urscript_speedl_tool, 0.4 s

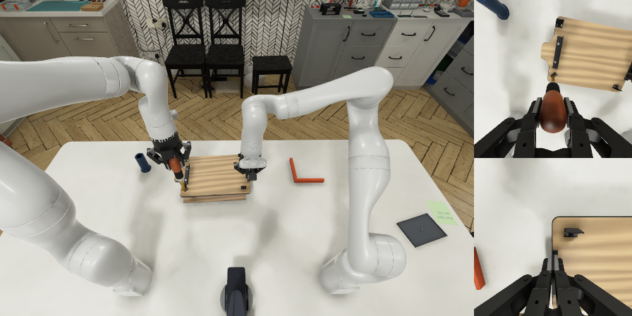R 49 711 497, 0 100 0, -100 0 -6, 1. L -206 559 437, 1 100 0, 97 -1 23, 34. Camera 1581, 0 77 63, 100 0 0

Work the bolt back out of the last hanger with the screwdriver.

speedl(in_tool([0.000, 0.000, 0.000, 0.00, 0.00, 0.00]), a=5) # right
rq_move(255) # right
speedl(in_tool([0.000, 0.000, 0.000, 0.00, 0.00, 0.00]), a=5) # left
rq_move(255) # left
